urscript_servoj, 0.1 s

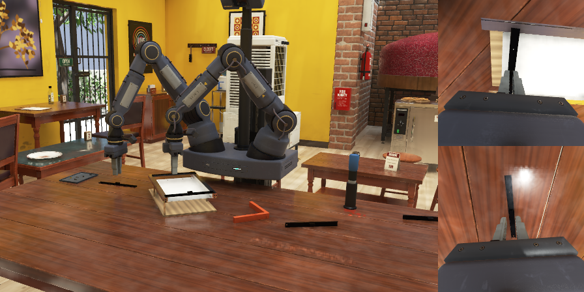R joints 10 32 -32 111 0 29 45, 360 -417 59, -1 1 -100, 99 15 0, 19. L joints -52 58 -3 95 -15 43 17, 338 -147 93, 1 -1 -100, 72 69 0, 7. Torso joints 506. Base. Camera 1742 725 535, -88 -42 -20, -44 90 2
servoj([0.1738, 0.5583, -0.5528, 1.9365, 0.0042, 0.5108, 0.7912]) # right
rq_move(212) # right
servoj([-0.9148, 1.0146, -0.0485, 1.6540, -0.2654, 0.7508, 0.2891]) # left
rq_move(240) # left
set_torso([0.506])
set_base([0.000, 0.000, 0.0000])

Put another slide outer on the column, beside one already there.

servoj([0.2089, 0.5989, -0.5295, 1.9341, 0.0217, 0.4654, 0.7720]) # right
servoj([-0.9143, 1.0143, -0.0484, 1.6557, -0.2656, 0.7491, 0.2891]) # left
rq_move(255) # left
